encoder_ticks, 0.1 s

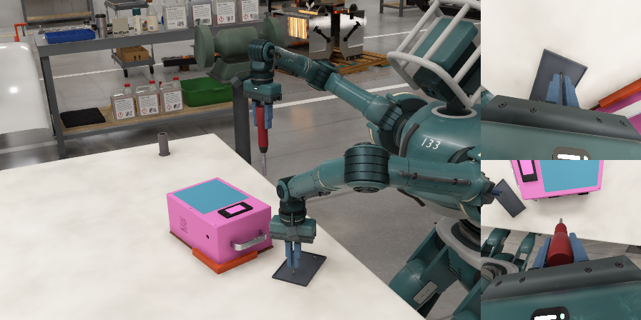R joints 125 62 -96 96 -70 111 7, 418 -341 327, 2 2 -100, 50 -87 -1, 34. L joints 107 0 -123 88 -69 60 136, 424 -42 43, -1 0 -100, 85 -52 -1, 8. Torso joints 303. Base. Camera 792 1140 833, -19 -91 -38, -97 22 -5
3474,2755,956,3140,1247,3315,2128,34,3260,2044,654,3046,1263,2729,3593,8,303,0,0,2048

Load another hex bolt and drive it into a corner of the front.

3476,2754,956,3140,1247,3317,2131,0,3257,2016,634,3033,1268,2704,3748,9,303,0,0,2048
